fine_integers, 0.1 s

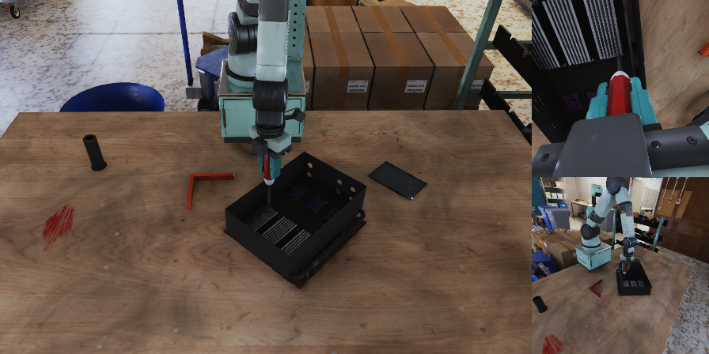R 357 18 172, 0 0 -100, -69 -72 0, 27. Camera 1176 1 897, -74 1 -67, 1 100 0
35673,1819,17158,29155,-11656,-7,2697

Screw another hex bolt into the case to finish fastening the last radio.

35880,1929,17255,29050,-11614,-85,14
